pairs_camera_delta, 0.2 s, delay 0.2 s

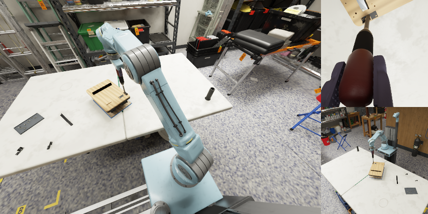R -263 -225 665, -8 58 81, -59 -68 43, 34. Base. Camera 673, 0 -62 -78

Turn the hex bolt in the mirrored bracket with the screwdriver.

position x=-1 y=-1 z=+0 rotation rx=+0.5 ry=-13.4 rz=-17.0 grip=-9
